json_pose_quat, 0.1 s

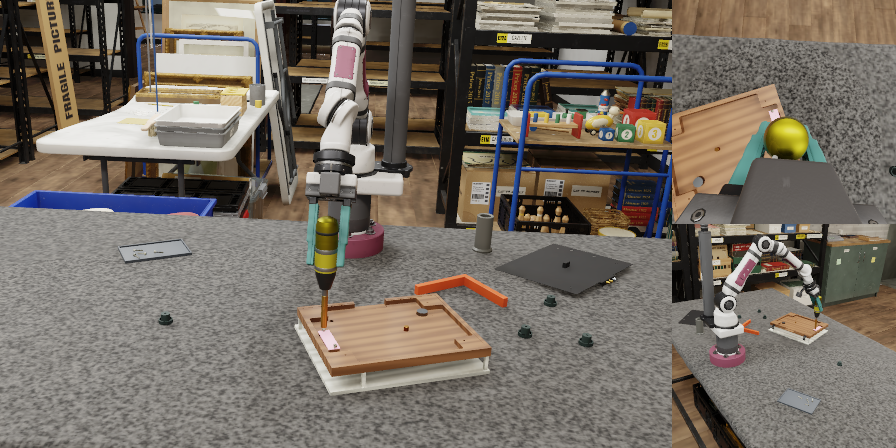R 532 -25 178, 47 -3 -88, -6 -100 0, 37. Camera 1596 27 608, -94 -3 -33, -5 100 4
{"arm": {"position": [0.532, -0.025, 0.178], "rotation": [0.007, 0.970, -0.031, 0.243], "gripper": 0.037}}

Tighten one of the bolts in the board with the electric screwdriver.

{"arm": {"position": [0.530, -0.025, 0.179], "gripper": 0.001}}
